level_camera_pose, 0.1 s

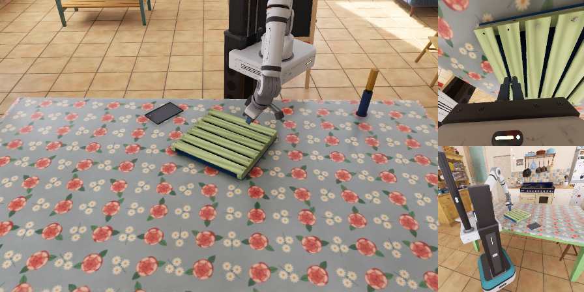R 119 815 1140, -22 90 38, -60 19 -78, 6. Base. Camera 1672, 0 64 77, 100 0 0
R530704535478590538440519422006 B500500500

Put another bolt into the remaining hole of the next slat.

R540705529468590530443508418000
